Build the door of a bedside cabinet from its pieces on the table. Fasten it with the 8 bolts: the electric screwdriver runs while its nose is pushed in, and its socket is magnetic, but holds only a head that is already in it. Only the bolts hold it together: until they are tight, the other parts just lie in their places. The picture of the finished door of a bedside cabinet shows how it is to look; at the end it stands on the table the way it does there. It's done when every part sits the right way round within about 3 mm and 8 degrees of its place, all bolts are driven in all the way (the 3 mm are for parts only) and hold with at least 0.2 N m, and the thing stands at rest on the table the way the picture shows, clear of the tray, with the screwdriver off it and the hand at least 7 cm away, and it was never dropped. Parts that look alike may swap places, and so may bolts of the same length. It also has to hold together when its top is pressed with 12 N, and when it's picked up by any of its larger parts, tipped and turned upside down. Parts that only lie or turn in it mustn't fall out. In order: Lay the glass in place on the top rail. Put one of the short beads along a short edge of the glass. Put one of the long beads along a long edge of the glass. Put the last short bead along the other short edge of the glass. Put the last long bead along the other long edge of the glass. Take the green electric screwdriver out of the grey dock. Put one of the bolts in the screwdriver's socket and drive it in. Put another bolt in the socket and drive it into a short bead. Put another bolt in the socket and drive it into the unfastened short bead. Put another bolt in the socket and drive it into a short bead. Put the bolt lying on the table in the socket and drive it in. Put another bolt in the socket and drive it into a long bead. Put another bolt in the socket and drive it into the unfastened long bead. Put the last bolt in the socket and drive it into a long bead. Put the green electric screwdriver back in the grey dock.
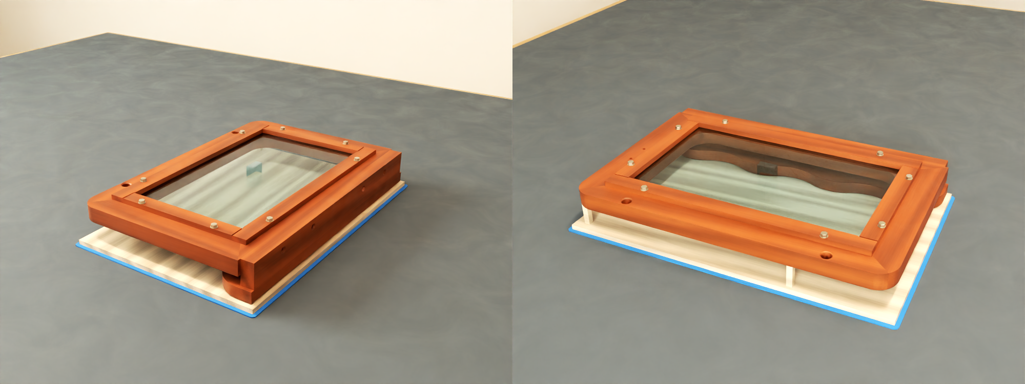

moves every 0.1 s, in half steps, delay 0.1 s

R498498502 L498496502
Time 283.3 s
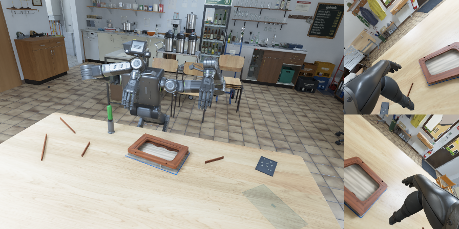C527 R453624522501600501478501403096t515488623i521606624m504606625r487607622l472604602e381592554 L548611511501600500521500598096t515512623i521394624m504394625r487393622l472396602e587610586

hold
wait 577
R496498506
R479500511500496500500e477490510
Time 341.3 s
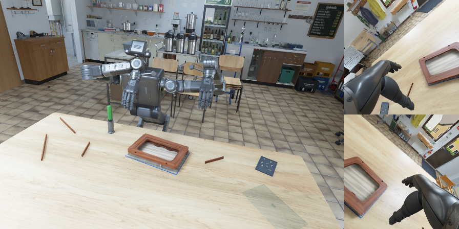C527 R453624522501600501478501402096t515488623i521606624m504606625r487607622l472604602e381592554 L548611511501600500521500598096t515512623i521394624m504394625r487393622l472396602e587610586

R459502517500492500500e450478523
R434504524500488500500e423470537
R418506530500484500500
R403508535500480500500e392506549
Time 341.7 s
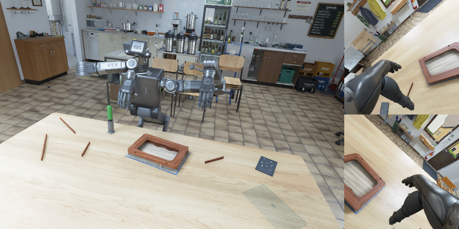C527 R442625526501600500485500401096t515488623i521606624m504606625r487607622l472604602e368588560 L548611511501600500521500598096t515512623i521394624m504394625r487393622l472396602e587610586

R395514537500478500500
R389512536500478500500
R387506538500478500500
R389510540502478500500
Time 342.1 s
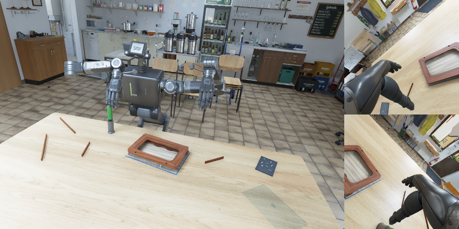C527 R422628532501600500500500400096t515488623i521606624m504606625r487607622l472604602e345595572 L548611511501600500521500598096t515512623i521394624m504394625r487393622l472396602e586610586

R393510539502478500500
R399510535500480500500
R410508532500482500500
R424506529500484500500
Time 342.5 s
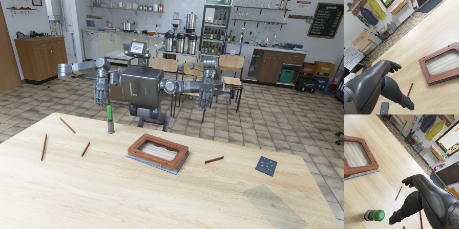C527 R402630539501600500513500401096t515488623i521606624m504606625r487607622l472604602e328605590 L548611511501600500521500598096t515512623i521394624m504394625r487393622l472396602e586611586

R436504526502486500500
R451502519500490500500
R465500514500494500500
R481500507
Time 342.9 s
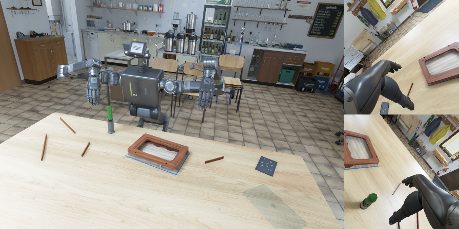C527 R392630543501600501521500402096t515488623i521606624m504606625r487607622l472604602e322610601 L548611511501600500521500598096t515512623i521394624m504394625r487393622l472396602e586611586

R492500503
hold
hold
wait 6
B500502500
